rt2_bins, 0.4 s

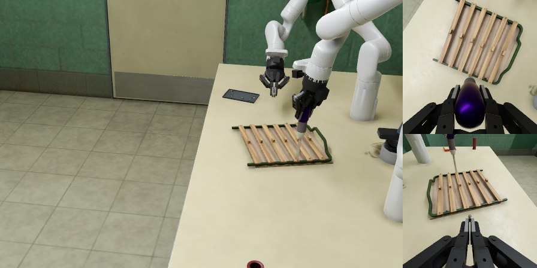R 438 -270 114, 0 83 -56, 100 0 0, 2. L 353 103 207, 13 -16 -98, -80 -60 -1, 36. Camera 543 1535 884, 9 -87 -48, -99 -12 3

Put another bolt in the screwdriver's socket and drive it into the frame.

0 128 128 128 128 128 128 255 129 128 130 128 128 128 255
